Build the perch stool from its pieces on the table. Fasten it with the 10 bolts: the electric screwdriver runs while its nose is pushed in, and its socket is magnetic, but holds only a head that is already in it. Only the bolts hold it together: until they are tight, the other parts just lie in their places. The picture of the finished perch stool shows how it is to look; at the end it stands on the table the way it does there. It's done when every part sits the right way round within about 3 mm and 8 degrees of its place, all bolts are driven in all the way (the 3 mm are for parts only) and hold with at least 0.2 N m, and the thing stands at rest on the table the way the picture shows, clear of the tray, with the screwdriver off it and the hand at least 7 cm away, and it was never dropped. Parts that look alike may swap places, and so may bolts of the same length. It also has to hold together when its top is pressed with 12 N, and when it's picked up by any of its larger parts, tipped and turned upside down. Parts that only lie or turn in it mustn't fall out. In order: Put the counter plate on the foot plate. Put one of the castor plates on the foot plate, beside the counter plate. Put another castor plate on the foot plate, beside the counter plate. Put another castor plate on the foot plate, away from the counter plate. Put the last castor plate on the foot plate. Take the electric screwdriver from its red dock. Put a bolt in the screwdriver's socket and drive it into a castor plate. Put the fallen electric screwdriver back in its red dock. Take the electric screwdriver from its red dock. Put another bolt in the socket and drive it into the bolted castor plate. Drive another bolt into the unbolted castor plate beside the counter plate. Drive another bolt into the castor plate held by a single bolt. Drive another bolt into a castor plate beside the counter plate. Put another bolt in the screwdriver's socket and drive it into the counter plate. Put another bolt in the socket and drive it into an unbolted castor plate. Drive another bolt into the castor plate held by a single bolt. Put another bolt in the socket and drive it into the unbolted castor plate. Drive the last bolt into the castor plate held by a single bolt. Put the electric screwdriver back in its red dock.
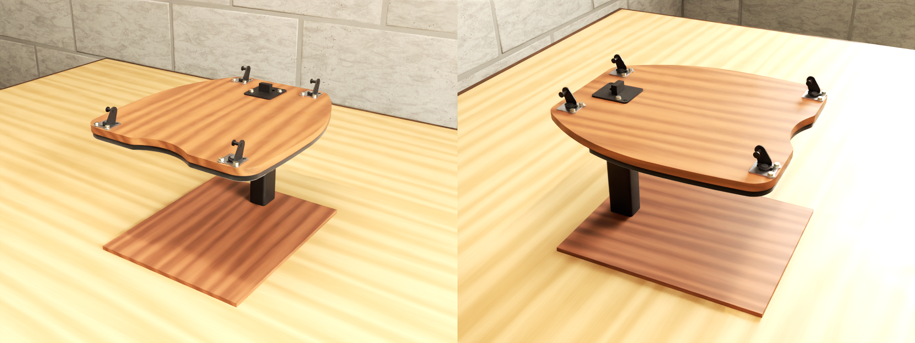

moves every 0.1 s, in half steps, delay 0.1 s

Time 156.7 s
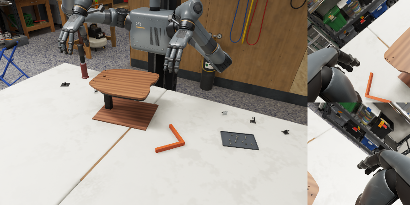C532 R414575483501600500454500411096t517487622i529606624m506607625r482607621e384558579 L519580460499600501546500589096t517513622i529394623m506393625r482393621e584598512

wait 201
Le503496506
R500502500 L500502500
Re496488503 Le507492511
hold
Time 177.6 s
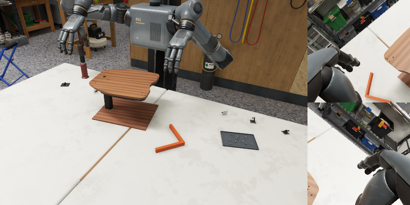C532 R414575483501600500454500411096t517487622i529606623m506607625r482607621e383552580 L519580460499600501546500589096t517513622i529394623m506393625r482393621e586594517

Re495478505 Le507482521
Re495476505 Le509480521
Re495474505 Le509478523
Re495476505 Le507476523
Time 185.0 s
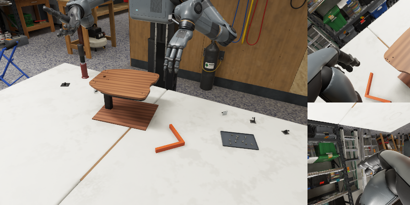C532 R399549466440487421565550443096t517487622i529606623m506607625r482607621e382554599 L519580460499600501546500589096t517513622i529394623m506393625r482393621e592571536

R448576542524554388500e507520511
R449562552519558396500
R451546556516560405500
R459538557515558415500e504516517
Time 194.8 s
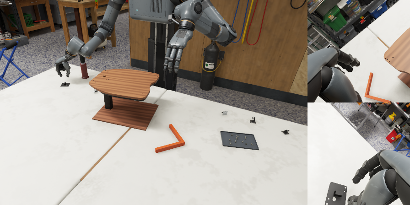C532 R361643554500600500404500527009t517529624i525565625m506544575r487541566e416590632 L519580460499600501546500589096t517513622i529394623m506393625r482393621e592571536

R498534486t502523492i498478491m500500497r500500497
R499532490500498500500t499500500i500501500m500500499r500499500
R500524496t500494502m500500501e494498497
R500516500t500491503r500500502
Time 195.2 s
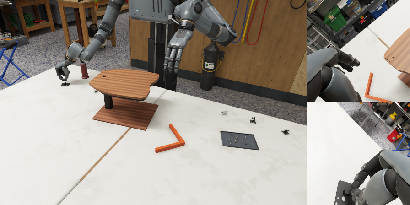C532 R361650551500600500404500527000t517539622i524554623m506544573r487540565e416591630 L518580460499600501546500589096t517513622i529394623m506393625r482393621e592571536

Rt500495501i500504501
hold
hold
hold
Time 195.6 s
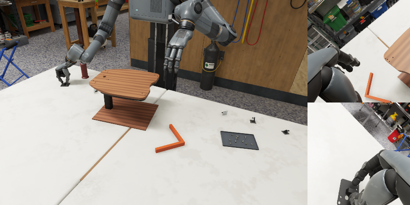C532 R361651551500600500404500526005t517532623i525561625m506544575r487540567e416591630 L519580460499600501546500589096t517513622i529394623m506393625r482393621e592571536

hold
R500502500
R500504500
R500504500
R500504500
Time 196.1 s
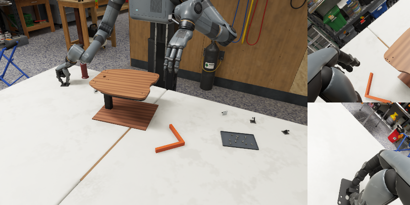C532 R361652551500600500404500526005t517532623i525561625m506544575r487540567e416591630 L518580460499600501546500589096t517513622i529394623m506393625r482393621e592571536

R500504500
R500504500
R500504500
R500504500
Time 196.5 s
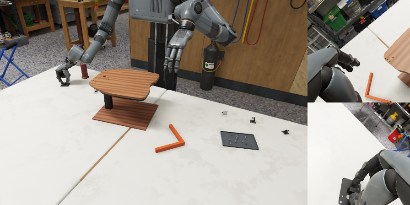C532 R361653551500600500404500526005t517532623i525561625m506544575r487540567e416591630 L519580460499600501546500589096t517513622i529394623m506393625r482393621e592571536

R500504500
R500506500
hold
R500500500
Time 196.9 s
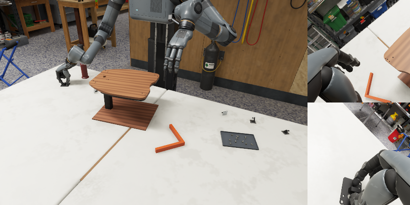C532 R361653551500600500404500526005t517532623i525561625m506544575r487540567e416591629 L519580460499600501546500589096t517513622i529394623m506393625r482393621e592571536

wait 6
Rt500504500i499496500
hold
Rt500505500
R500500502t500504500i499496500
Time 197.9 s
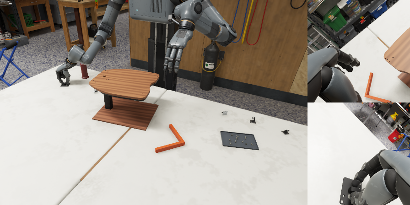C532 R361653551500600500404500526000t517535623i524558625m506544575r487540567e416591629 L519580460499600501546500589096t517513622i529394623m506393625r482393621e592571536

Rt500504500i499496500
Rt500499500i499496500
Rt501503499i500498499
Rt501507498i500495498m500500497r500500498
Rr500500497
